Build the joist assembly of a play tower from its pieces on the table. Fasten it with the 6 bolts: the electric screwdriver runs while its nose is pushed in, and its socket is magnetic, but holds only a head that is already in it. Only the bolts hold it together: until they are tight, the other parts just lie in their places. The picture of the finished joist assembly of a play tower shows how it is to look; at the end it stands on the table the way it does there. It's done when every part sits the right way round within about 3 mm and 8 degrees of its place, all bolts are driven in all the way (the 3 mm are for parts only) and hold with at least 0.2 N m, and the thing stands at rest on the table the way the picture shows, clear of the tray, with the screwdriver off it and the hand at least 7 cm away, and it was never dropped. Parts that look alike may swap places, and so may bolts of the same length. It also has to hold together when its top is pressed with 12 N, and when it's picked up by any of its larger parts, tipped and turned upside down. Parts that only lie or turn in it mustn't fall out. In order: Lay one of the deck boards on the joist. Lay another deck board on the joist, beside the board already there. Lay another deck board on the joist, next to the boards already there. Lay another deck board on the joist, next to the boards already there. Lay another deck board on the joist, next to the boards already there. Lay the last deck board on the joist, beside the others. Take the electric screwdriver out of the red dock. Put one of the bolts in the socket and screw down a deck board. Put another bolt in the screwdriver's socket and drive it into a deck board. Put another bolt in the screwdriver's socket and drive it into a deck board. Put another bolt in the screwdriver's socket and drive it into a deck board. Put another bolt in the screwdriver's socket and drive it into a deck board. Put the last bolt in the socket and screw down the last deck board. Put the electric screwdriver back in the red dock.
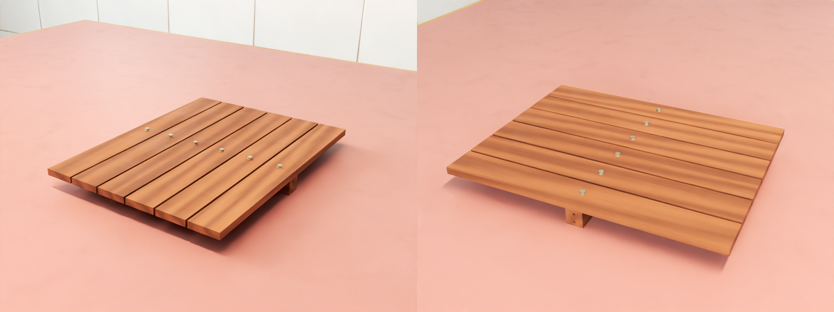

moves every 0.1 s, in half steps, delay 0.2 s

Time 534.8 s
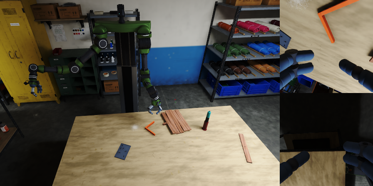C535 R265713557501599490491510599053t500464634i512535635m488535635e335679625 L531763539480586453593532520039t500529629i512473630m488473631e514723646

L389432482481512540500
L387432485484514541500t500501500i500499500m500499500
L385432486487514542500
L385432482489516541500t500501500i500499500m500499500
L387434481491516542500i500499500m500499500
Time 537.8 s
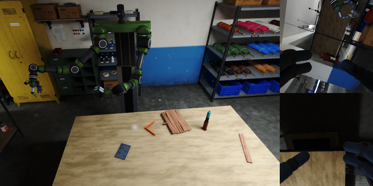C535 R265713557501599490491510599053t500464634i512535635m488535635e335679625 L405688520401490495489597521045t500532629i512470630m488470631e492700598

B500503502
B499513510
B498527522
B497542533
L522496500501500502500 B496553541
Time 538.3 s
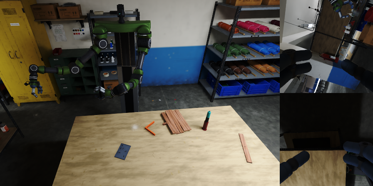C535 R269714554502599489489511599053t500464634i512535635m488535635e337679623 L410688519401491494490597521045t500532629i512470630m488470631e494700598

B495559546
B494560547
B495556544
B496547537
L485498505 B497534528
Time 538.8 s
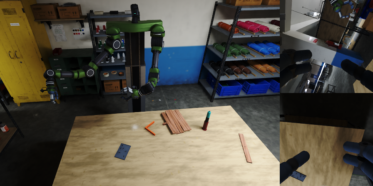C535 R323713526502599490473510596053t500464634i512535635m488535635e375680607 L468688514403490478485597519045t500532629i512470630m488470631e534700605

R490506503499500498500 B498520517
R491506500 B500510509
B502512510
B505525520
B507540531
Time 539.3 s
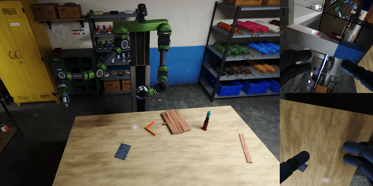C535 R347713517504599490466511594053t500464634i512535635m488535635e397679600 L493688516405490471485597518045t500532629i512470630m488470631e556700612

B508552539
B509559544
B509561546
B509557543
B507549537
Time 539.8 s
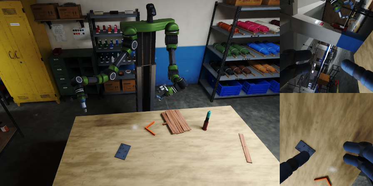C535 R396713498505599491454511588053t500464634i512535635m488535635e430680589 L541688516410490459482597516045t500532629i512470630m488470631e586700619

B506537529
B504523520
B502510510
B504510509
B509520517
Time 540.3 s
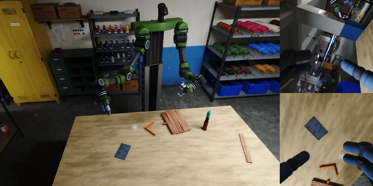C535 R437713489506599491445511583053t500464634i512535635m488535635e465679581 L579688522414490449480597514045t500532629i512470630m488470631e616700630

B516534528
B520546538
B523554545
B524556547
B523554545
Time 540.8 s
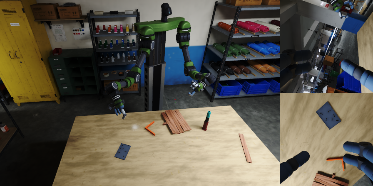C535 R472714478508599492438511577053t500464634i512535635m488535635e489680574 L609688525420491441480597512045t500532629i512470630m488470631e636700636

B520547539
B516537531
B510523521
B505511511
B506508508
